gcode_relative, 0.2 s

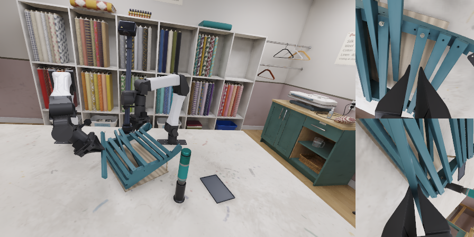R 342 -63 129, -7 66 -75, -14 74 66, 10. L 157 66 140, 18 0 -98, -54 84 -10, 16. Camera 990 135 556, -91 18 -37, 15 98 11

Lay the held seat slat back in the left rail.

T1 G91 G1 X31.1 Y24.6 Z1.4 A4.1 B-1.4 C-3.9 S0.0
T2 G91 G1 X10.0 Y-3.5 Z4.6 A-0.4 B0.0 C-1.0 S15.8
